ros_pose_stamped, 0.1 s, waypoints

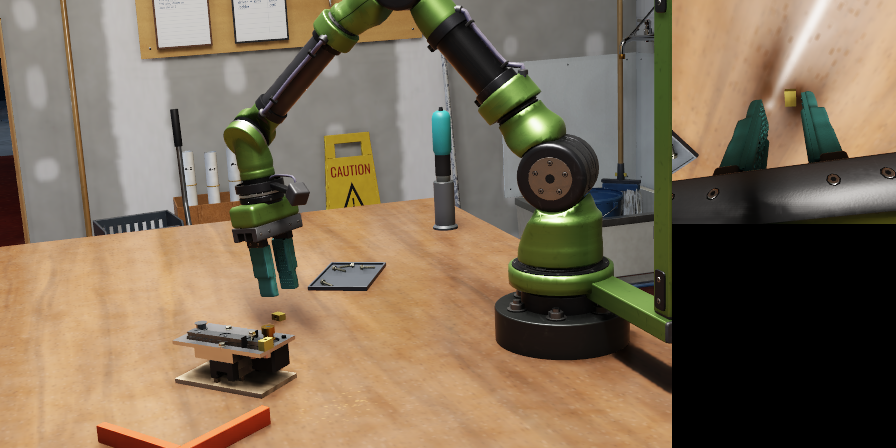R 324 -242 52, -9 10 -99, 80 60 -2, 32. Camera 561 1185 455, -22 -95 -22, -97 24 -7
pose: {position: {x: 0.3237, y: -0.2421, z: 0.0517}, orientation: {x: -0.448, y: -0.892, z: -0.022, w: 0.064}}
gripper: {position: 0.0324}

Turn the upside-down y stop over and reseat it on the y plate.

pose: {position: {x: 0.3189, y: -0.2448, z: 0.0518}, orientation: {x: -0.597, y: -0.792, z: -0.129, w: 0.013}}
